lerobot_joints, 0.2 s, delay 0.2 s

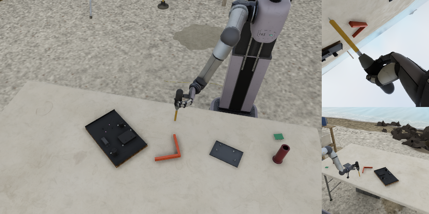R joints 98 7 -20 95 13 83 -77, 546 -413 171, 49 -87 6, 87 49 -5, 25, tips 12 22 104, 17 60 105, 3 59 105, -10 60 102. Torso joints 829. Base. Camera 1404 -302 1125, -64 -15 -76, -21 98 -1
{"j1.pos": 98.1, "j2.pos": 7.5, "j3.pos": -20.0, "j4.pos": 95.1, "j5.pos": 12.7, "j6.pos": 83.4, "j7.pos": -76.8, "grip.pos": 31, "thumb_x.pos": 12.2, "thumb_y.pos": 21.5, "thumb_z.pos": 103.6, "index_x.pos": 17.4, "index_y.pos": 59.9, "index_z.pos": 104.7, "middle_x.pos": 3.5, "middle_y.pos": 58.8, "middle_z.pos": 105.3, "ring_x.pos": -10.1, "ring_y.pos": 59.7, "ring_z.pos": 102.3, "t1.pos": 829.0, "forward.pos": 0.0, "left.pos": 0.0, "turn_left.pos": 0.0}

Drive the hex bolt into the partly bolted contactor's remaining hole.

{"j1.pos": 98.2, "j2.pos": 7.0, "j3.pos": -19.9, "j4.pos": 93.9, "j5.pos": 13.3, "j6.pos": 80.4, "j7.pos": -78.2, "grip.pos": 13, "thumb_x.pos": 12.1, "thumb_y.pos": 54.4, "thumb_z.pos": 88.7, "index_x.pos": 17.0, "index_y.pos": 43.9, "index_z.pos": 100.0, "middle_x.pos": 4.1, "middle_y.pos": 42.4, "middle_z.pos": 98.9, "ring_x.pos": -9.7, "ring_y.pos": 53.6, "ring_z.pos": 100.3, "t1.pos": 829.1, "forward.pos": 0.0, "left.pos": 0.1, "turn_left.pos": 0.0}
